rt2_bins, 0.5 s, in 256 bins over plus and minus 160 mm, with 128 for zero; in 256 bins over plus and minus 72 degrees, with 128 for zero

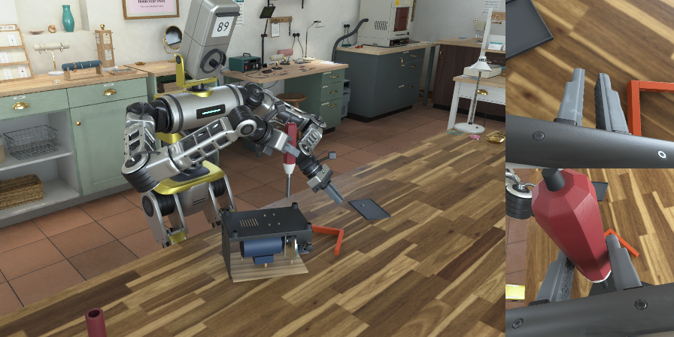R 468 7 1102, 1 82 -57, 100 -1 0, 33. L 449 282 854, 65 31 -69, 40 -92 -4, 13. Base. Camera 1279 -859 1531, -69 62 -38, 67 75 0

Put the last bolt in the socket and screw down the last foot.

0 84 49 131 128 128 148 200 116 213 105 107 172 150 231 128 128 128
